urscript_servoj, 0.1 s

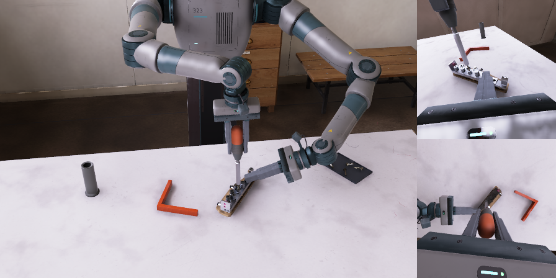R joints 93 3 -89 64 -85 91 59, 687 62 204, -4 5 -100, 3 -100 -5, 35. L joints 64 44 -93 81 -26 45 -100, 631 108 42, 2 -92 -39, -100 -2 0, 0. Torso joints 673. Base. Camera 1829 -33 1032, -82 1 -57, 1 100 -1
servoj([1.6159, 0.0529, -1.5462, 1.1109, -1.4883, 1.5852, 1.0332]) # right
rq_move(185) # right
servoj([1.1257, 0.7758, -1.6190, 1.4065, -0.4520, 0.7829, -1.7472]) # left
rq_move(255) # left
set_torso([0.673])
set_base([0.000, 0.000, 0.0000])

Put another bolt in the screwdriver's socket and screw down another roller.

servoj([1.6291, 0.0089, -1.5661, 1.0708, -1.4986, 1.6106, 1.0370]) # right
rq_move(205) # right
servoj([1.1286, 0.7734, -1.6298, 1.4046, -0.4624, 0.7773, -1.7406]) # left
set_base([0.000, 0.000, 0.0002])
